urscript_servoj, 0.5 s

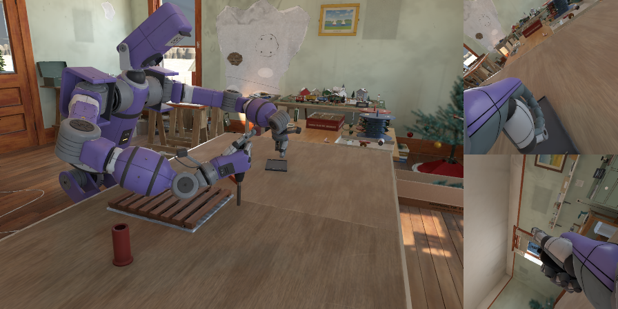R joints 106 52 -97 79 53 48 126, 631 -147 1008, -2 94 34, 99 -2 13, 0, tips 67 95 79, 21 34 77, 6 29 63, -11 27 58. L joints 111 41 -87 69 53 -106 126, 590 383 803, -1 4 -100, 19 -98 -4, 0, tips 18 -40 106, 19 -52 108, 7 -45 62, -10 -43 56. Torso joints 327. Base. Camera 970 -969 1237, -40 87 -29, 90 43 2
servoj([1.8474, 0.9151, -1.6861, 1.3743, 0.9285, 0.8462, 2.1999]) # right
rq_move(255) # right
set_thumb([0.067, 0.095, 0.079]) # right
set_index([0.021, 0.034, 0.077]) # right
set_middle([0.006, 0.029, 0.063]) # right
set_ring([-0.011, 0.027, 0.058]) # right
servoj([1.9391, 0.7223, -1.5266, 1.1990, 0.9190, -1.8523, 2.2068]) # left
rq_move(255) # left
set_thumb([0.018, -0.040, 0.106]) # left
set_index([0.019, -0.052, 0.108]) # left
set_middle([0.007, -0.045, 0.062]) # left
set_ring([-0.010, -0.043, 0.056]) # left
set_torso([0.327])
set_base([0.000, 0.000, 0.0000])

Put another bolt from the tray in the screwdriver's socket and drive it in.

servoj([1.8421, 0.9115, -1.6893, 1.3675, 0.9259, 0.8500, 2.1985]) # right
set_thumb([0.064, 0.096, 0.079]) # right
set_index([0.021, 0.034, 0.073]) # right
set_middle([0.005, 0.031, 0.061]) # right
set_ring([-0.011, 0.029, 0.057]) # right
servoj([1.9706, 0.8442, -1.5678, 1.4566, 0.8554, -1.7397, 2.0199]) # left
set_thumb([0.020, -0.056, 0.096]) # left
set_index([0.022, -0.037, 0.097]) # left
set_ring([-0.010, -0.042, 0.056]) # left
set_torso([0.330])
set_base([0.000, 0.000, 0.0001])
